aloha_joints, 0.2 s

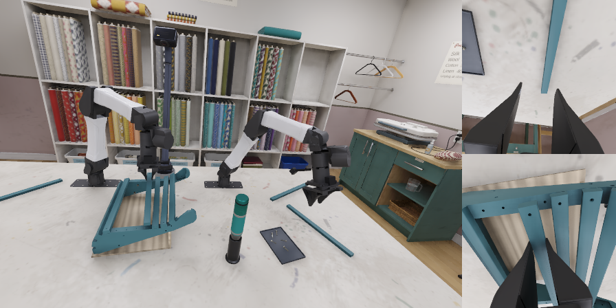R joints 59 9 94 72 97 49, 209 -34 119, 15 0 -99, -16 99 -2, 18. L joints -42 28 69 62 86 -27, 385 603 123, 31 18 -93, -25 96 10, 44. Camera 990 135 556, -91 18 -37, 15 98 11
[-0.734, 0.488, 1.210, 1.085, 1.493, -0.480, 0.58, 1.022, 0.160, 1.644, 1.261, 1.695, 0.859, 0.24]

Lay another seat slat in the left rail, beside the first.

[-0.734, 0.488, 1.210, 1.085, 1.493, -0.480, 0.58, 1.022, 0.160, 1.653, 1.241, 1.697, 0.863, 0.11]
